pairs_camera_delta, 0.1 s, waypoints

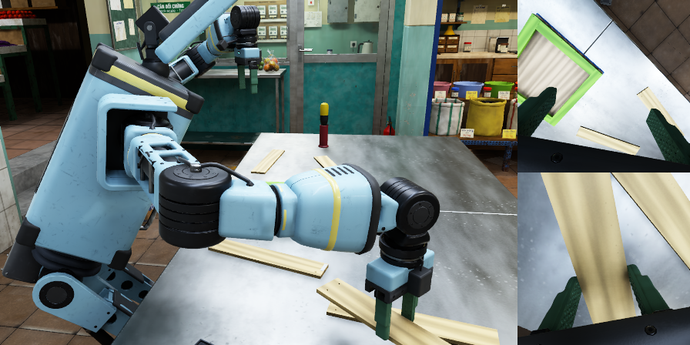R 224 245 694, 3 94 33, 80 -22 56, 57. L -35 -270 1344, 3 94 33, -33 -30 89, 110. Base. Camera 563, -3 -94 -34

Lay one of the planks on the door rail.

R: position x=-8 y=-26 z=+43 rotation rx=+0.5 ry=+10.8 rz=+4.1 grip=-10 | L: position x=+0 y=+0 z=+0 rotation rx=-0.1 ry=+0.0 rz=-0.1 | base forward=+0 left=+0 turn_left=+0.0
